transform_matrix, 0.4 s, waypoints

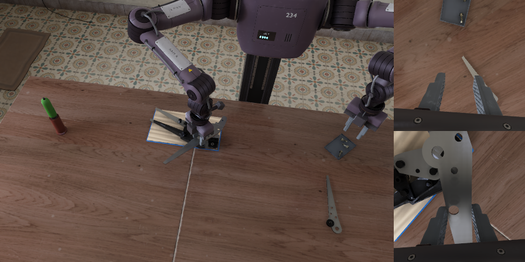R 441 -235 121, 0 0 -100, 70 71 0, 33. L 424 292 255, 0 0 -100, 59 81 0, 38. Base. Camera 1149 -153 1170, -58 -7 -81, -14 99 1
right matrix: -0.712 0.702 -0.002 0.441 0.702 0.712 -0.005 -0.235 -0.002 -0.004 -1.000 0.121; gripper: 0.033
left matrix: -0.809 0.588 0.003 0.424 0.588 0.809 0.000 0.292 -0.002 0.002 -1.000 0.255; gripper: 0.038
base: 0.000 0.000 0.000

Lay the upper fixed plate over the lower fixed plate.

right matrix: -0.331 0.944 -0.011 0.409 0.944 0.331 -0.004 -0.266 0.000 -0.011 -1.000 0.111; gripper: 0.023
left matrix: -0.809 0.588 0.004 0.424 0.588 0.809 -0.002 0.292 -0.004 0.001 -1.000 0.255
